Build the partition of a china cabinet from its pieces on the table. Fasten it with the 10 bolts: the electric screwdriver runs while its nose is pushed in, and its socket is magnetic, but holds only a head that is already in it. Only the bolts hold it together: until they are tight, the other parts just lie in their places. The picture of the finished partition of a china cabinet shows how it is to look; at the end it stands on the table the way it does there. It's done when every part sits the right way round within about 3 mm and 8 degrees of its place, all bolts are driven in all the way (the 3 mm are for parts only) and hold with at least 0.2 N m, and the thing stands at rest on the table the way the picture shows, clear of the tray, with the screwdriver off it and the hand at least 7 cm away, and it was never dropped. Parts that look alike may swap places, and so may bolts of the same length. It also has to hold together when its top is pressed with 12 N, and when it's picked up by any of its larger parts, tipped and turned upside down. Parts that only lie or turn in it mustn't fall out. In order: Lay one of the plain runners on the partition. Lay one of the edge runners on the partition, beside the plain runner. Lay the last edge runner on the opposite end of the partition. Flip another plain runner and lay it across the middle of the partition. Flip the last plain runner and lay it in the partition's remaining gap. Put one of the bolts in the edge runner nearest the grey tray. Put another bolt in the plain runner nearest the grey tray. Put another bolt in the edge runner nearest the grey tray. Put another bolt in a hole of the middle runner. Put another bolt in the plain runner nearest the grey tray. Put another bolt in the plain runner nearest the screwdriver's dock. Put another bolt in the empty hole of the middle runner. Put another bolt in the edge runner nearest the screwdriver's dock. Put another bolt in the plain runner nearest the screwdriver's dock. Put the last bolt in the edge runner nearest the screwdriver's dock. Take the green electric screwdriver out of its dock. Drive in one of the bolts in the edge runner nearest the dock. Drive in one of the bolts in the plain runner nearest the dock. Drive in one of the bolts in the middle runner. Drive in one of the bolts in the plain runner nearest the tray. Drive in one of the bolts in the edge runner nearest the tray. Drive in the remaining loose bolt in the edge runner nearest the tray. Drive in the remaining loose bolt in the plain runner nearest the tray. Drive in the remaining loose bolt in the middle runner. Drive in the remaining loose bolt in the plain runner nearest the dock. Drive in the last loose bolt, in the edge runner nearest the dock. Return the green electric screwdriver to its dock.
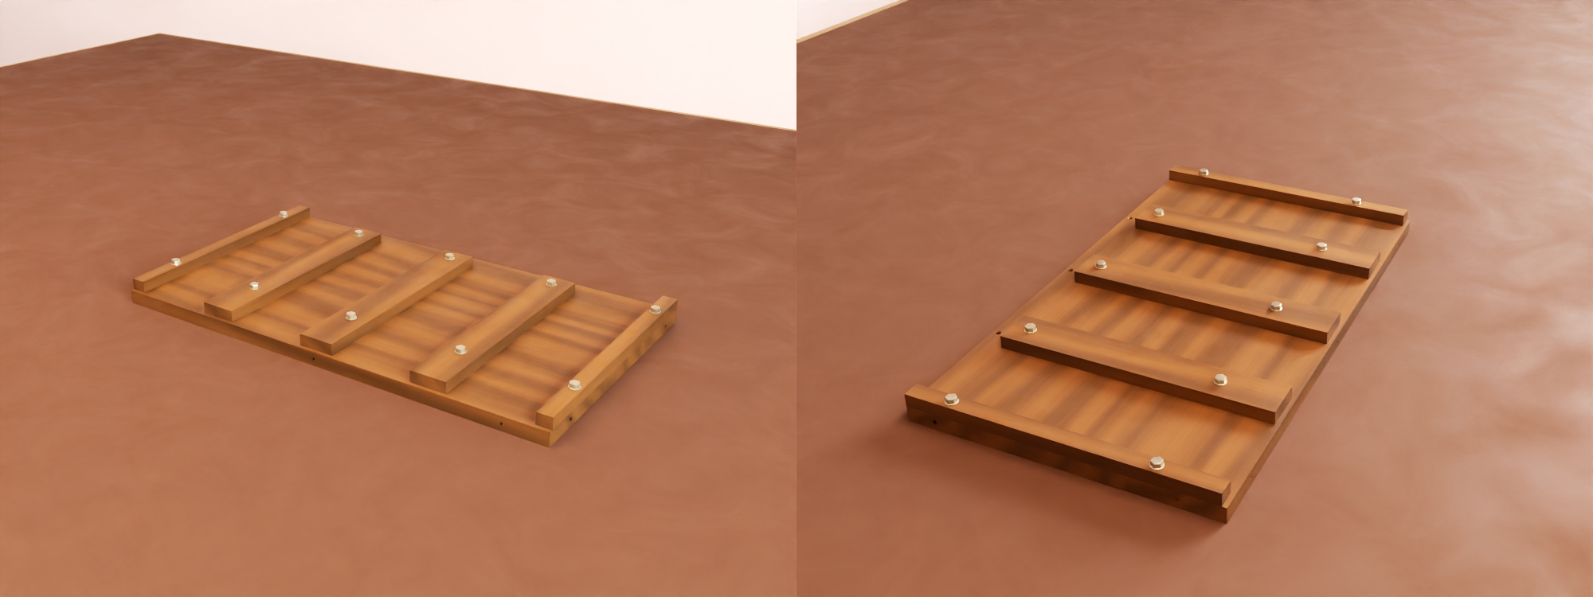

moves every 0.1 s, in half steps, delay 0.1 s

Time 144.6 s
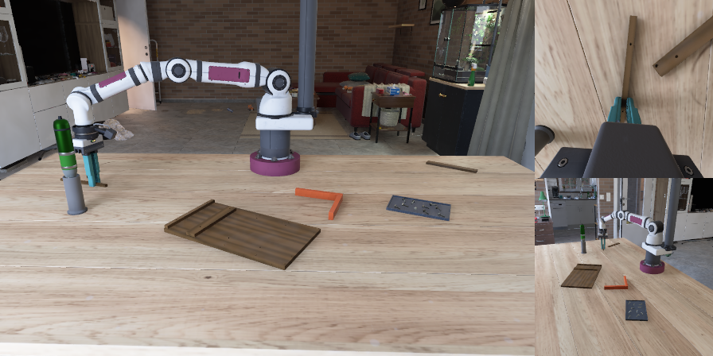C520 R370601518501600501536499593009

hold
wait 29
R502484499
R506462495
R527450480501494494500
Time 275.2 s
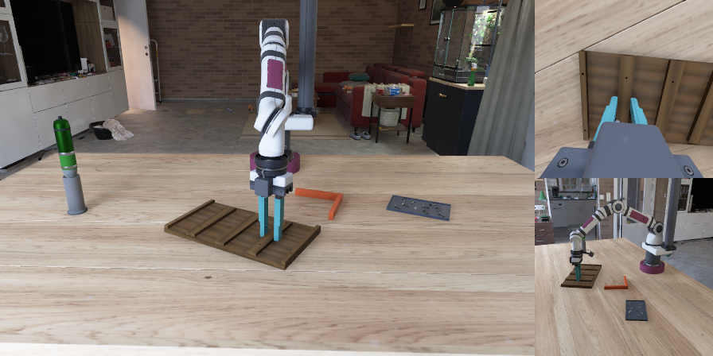C520 R502598433498600500415499553022

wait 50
R500504500500500500515
R500502500500500500511
R500500500
hold
hold
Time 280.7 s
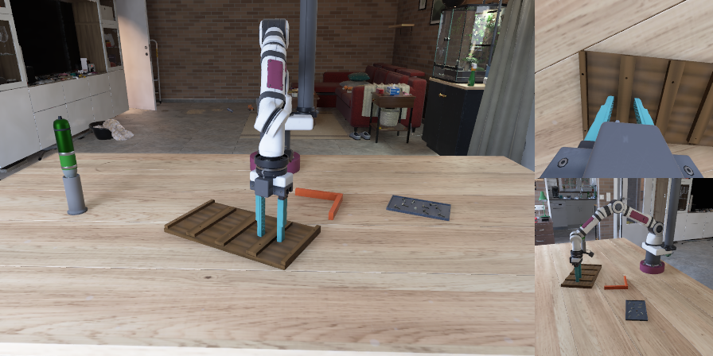C520 R502598433498600500415499553033

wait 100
R501482502
R504462502500500500536
R522446506
R546440515503498500500
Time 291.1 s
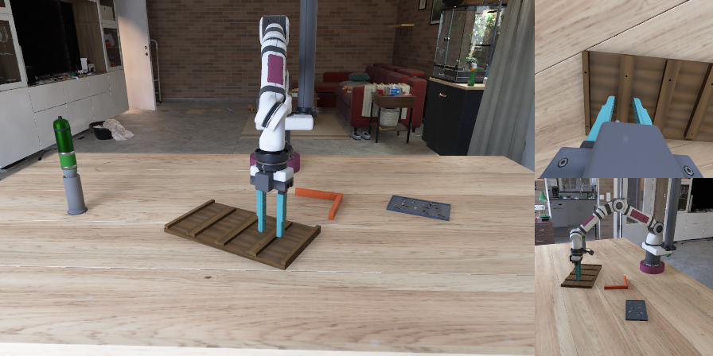C520 R503596433498600500415499553033

R566446525504498499500
R580458530504498499500
R588466537506500501500
R591470542506500501500
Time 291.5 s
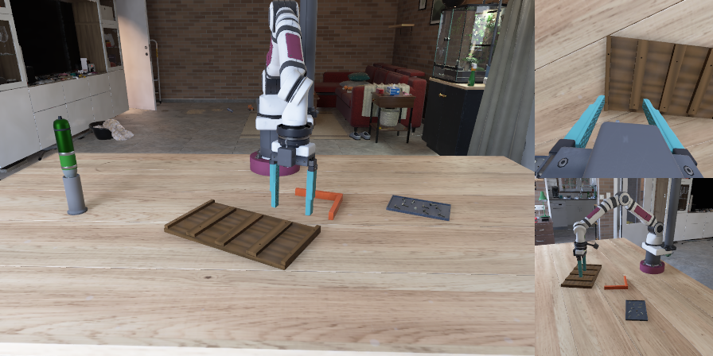C520 R516583438498600501415498552069

R591472542504498499500
R590472540504498499500
R590474540
R591476542
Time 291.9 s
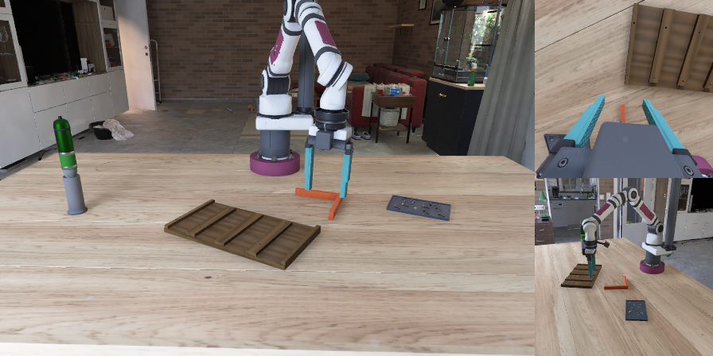C520 R535577446497600504414496552069

R594478542502498499500
R596478541
R596482541502498499500
R596484541500498500500
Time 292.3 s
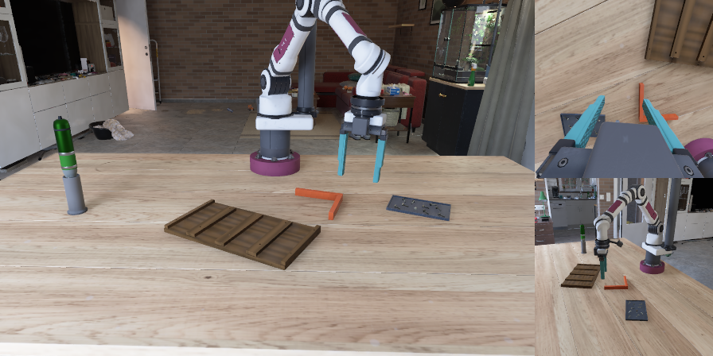C520 R552572454497600504414495551069

R594488542499498498500
R593492541
R590494540498500497500
R588496541498498497500
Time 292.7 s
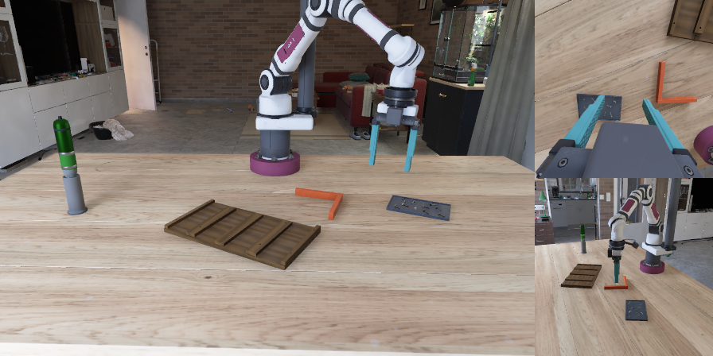C520 R575569464496600503413495550069

R582500539499498496500
R571506534499500496500
R559512528
R546520521
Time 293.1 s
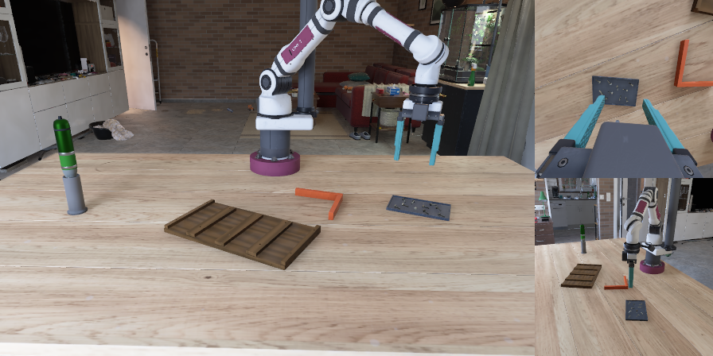C520 R592568473498600501413497549069

R528524514
R510526507499498498500
R503516500
hold
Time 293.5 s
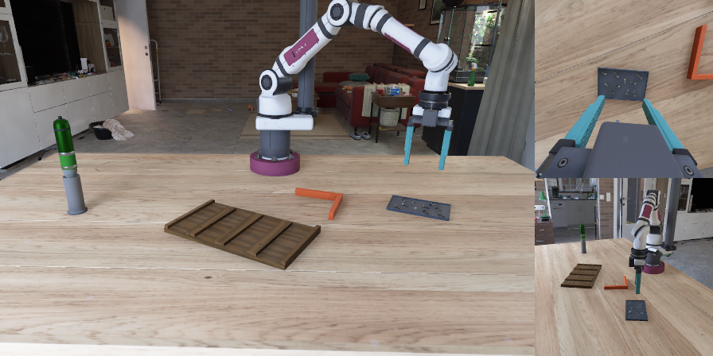C520 R598573476498600501413498549069

hold
hold
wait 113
R501484502
R503464500500502500460
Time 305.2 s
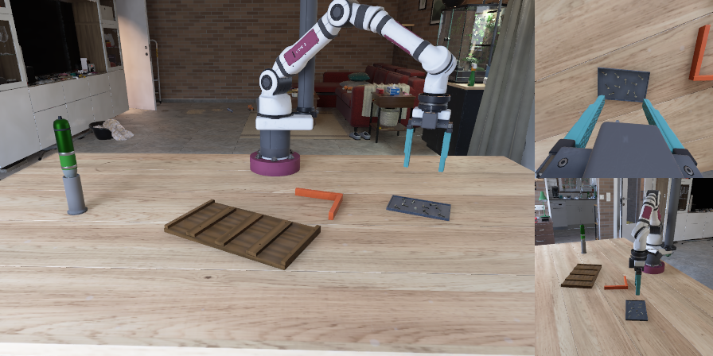C520 R598574476499600501413498549069

R502474506495508504460
R500502517489516508460
R500540523488522511460
R500568523487522510500
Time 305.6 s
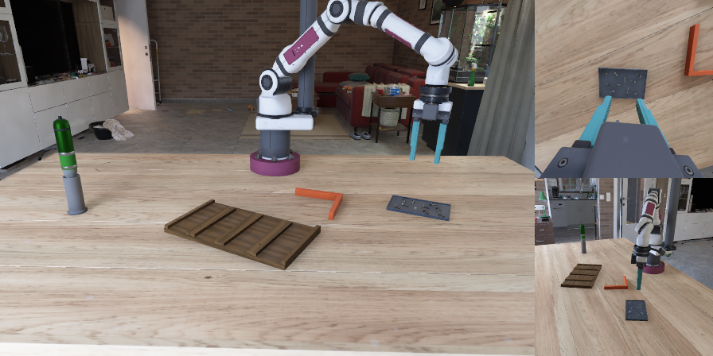C520 R599570478496600497416498554038

R498578521486518508500
R499576518489514506500
R500566513494510502500
R499556506497506500500
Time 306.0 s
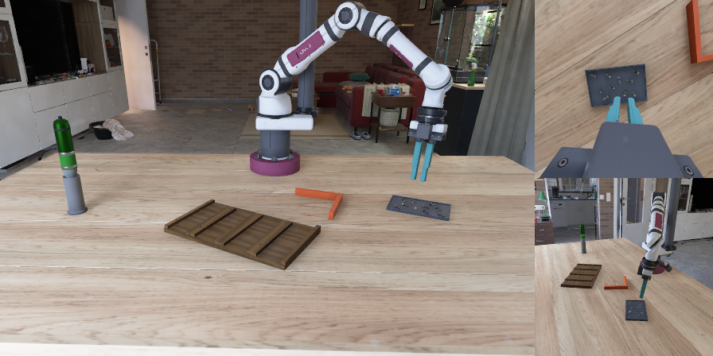C520 R599586482488599489424498565012

R498542501
R498530501
R498518501
hold
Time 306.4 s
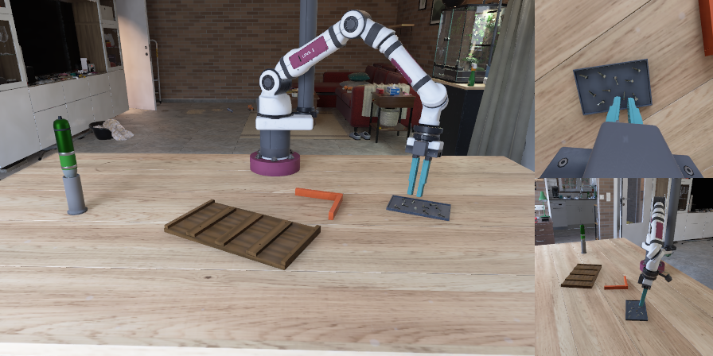C520 R598596483488599488426499568012

hold
hold
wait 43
R500506500
R500516500
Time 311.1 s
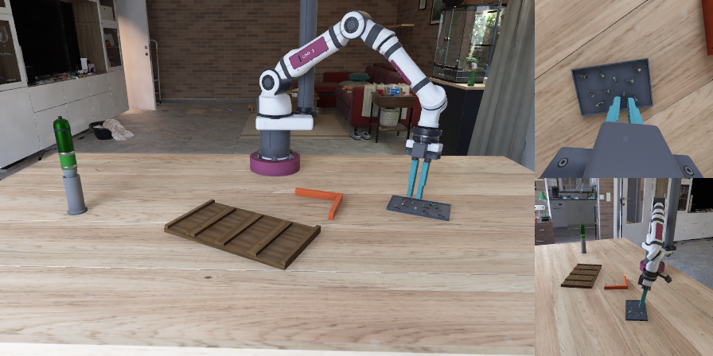C520 R598596483488599488426499567012

R500518500
R500514500
R500508500
hold
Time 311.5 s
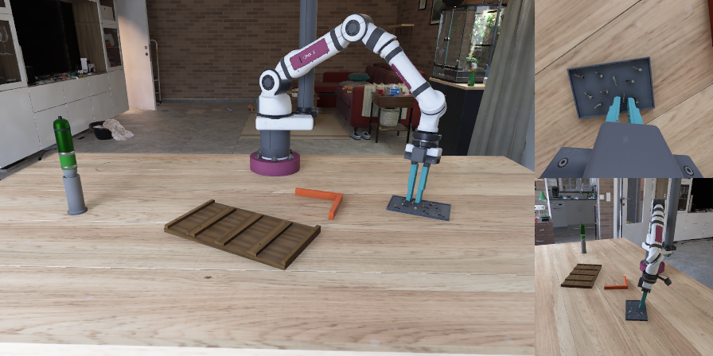C520 R598600483488599488426499567012

hold
R500502500498500501497
hold
R500502500500500500497
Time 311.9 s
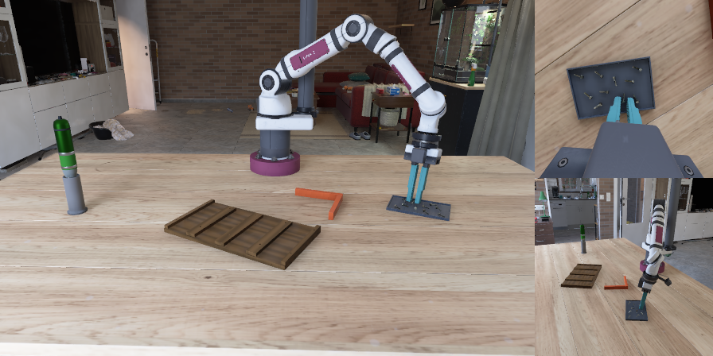C520 R598600483488598488426499567009

hold
R500502500500500500497
hold
hold
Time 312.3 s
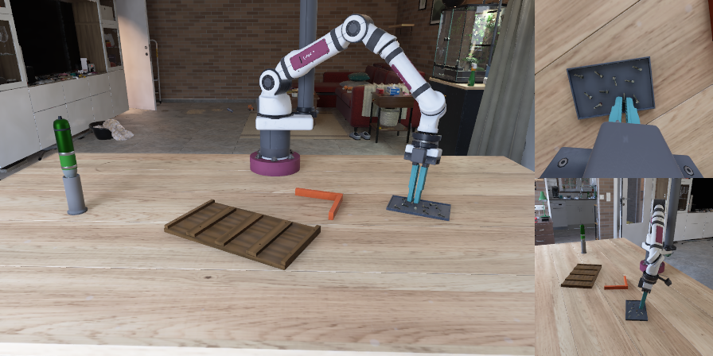C520 R598600483488598488426499568006

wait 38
R499492498
R499472498500498500500
R495454496500492503500
R484452489500480510500
R476460481501472514500
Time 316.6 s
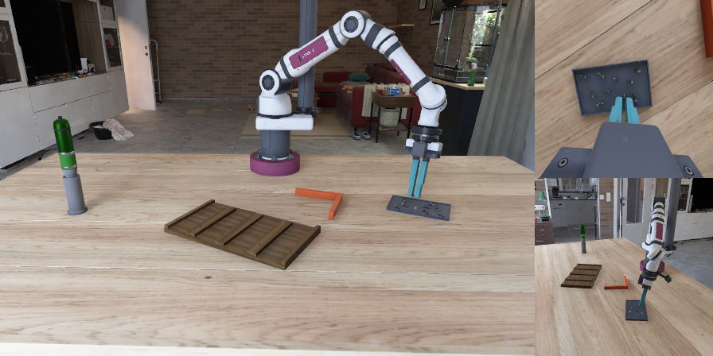C520 R598596482488598487425499566006

R469474478502468516500
R466486478500466517500
R468490477500466517500
R468490477502466519500
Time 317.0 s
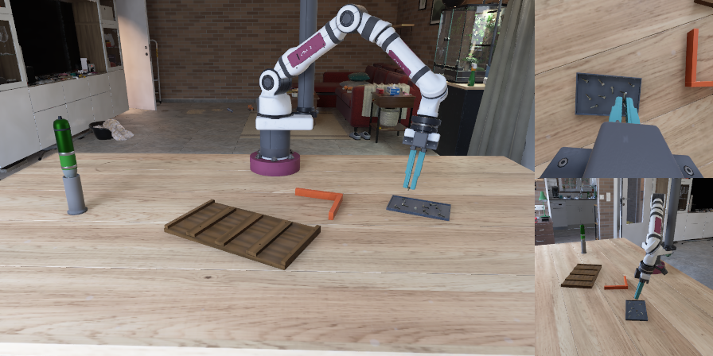C520 R591588478480597484412490546006

R466492475503466520500
R465494476504468519500
R465492476504468519500
R464492475506468521500
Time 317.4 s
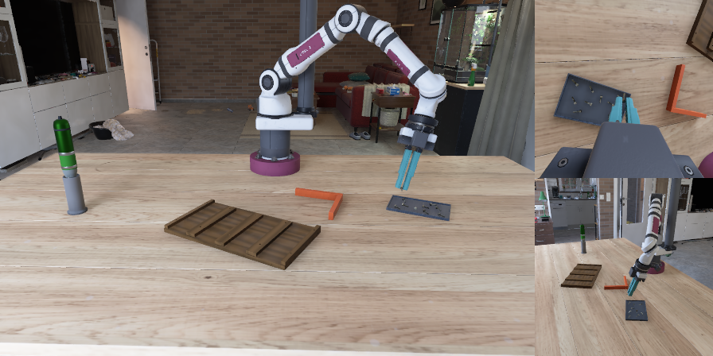C520 R585587474473594480406478525006

R464494475506468521500
R464494475506470521500
R465492476506470521500
R465494476507470522500
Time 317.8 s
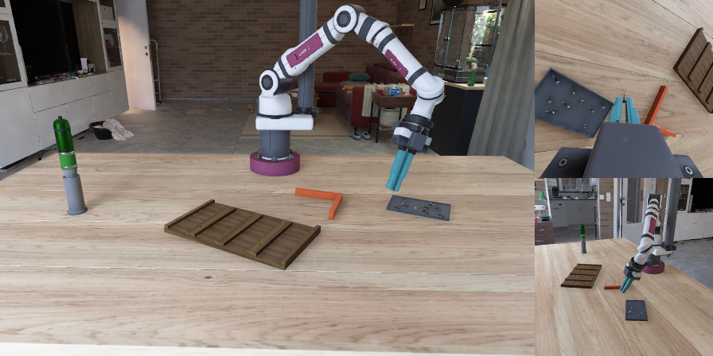C520 R577585469465591477407464501006

R466494475510470523500
R465494474510470523500
R465494474510472523500
R465494474510472523500
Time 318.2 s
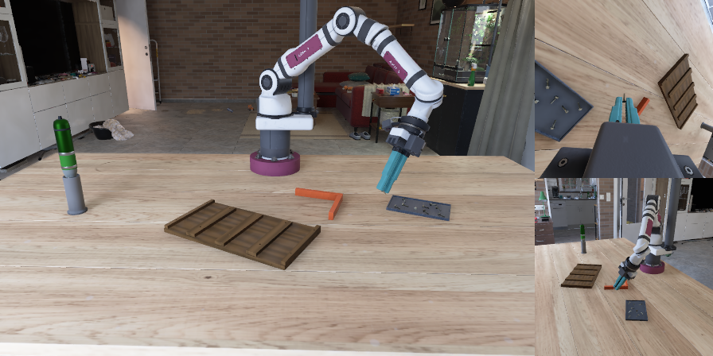C520 R569584464456586473416450478006

R465494474510472523500
R464496472512472523500
R464496472512474523500
R466494471514474525500
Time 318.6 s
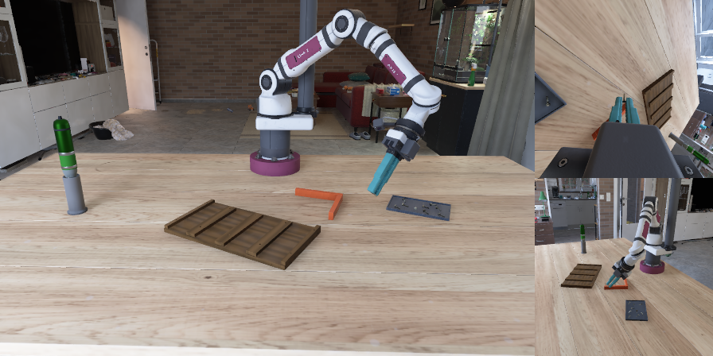C520 R560583457447579469435439454006

R466494471514474525500
R463496470514474525500
R463498470514476525500
R463498468516478525500
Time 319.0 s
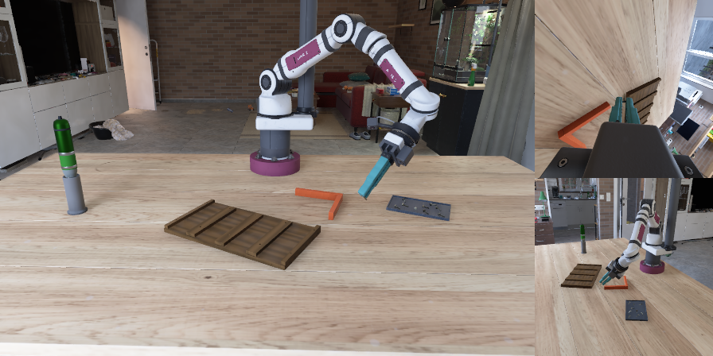C520 R553582452441573467454435439006

R465496466516478525500
R462498466516478525500
R459500466518478527500
R459500466518478527500
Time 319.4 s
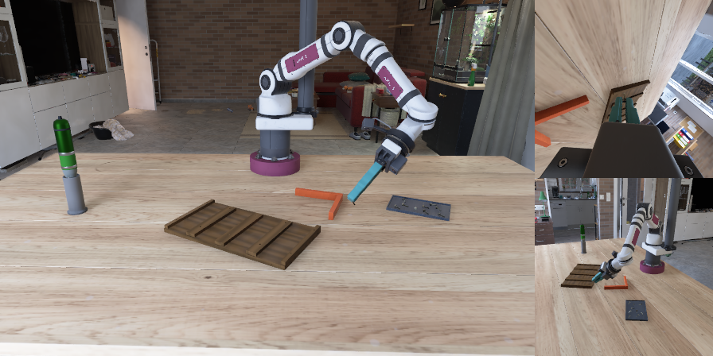C520 R544581444433565465481438424006

R461500464519480526500
R462500463519482526500
R458502461519482526500
R457502460520482527500
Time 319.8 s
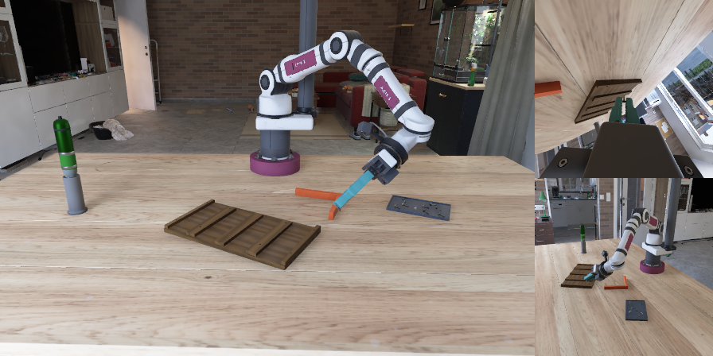C520 R536581437427557463501448415006

R456502461520484527500
R453506460520486527500
R450508457520486527500
R450510457520486527500
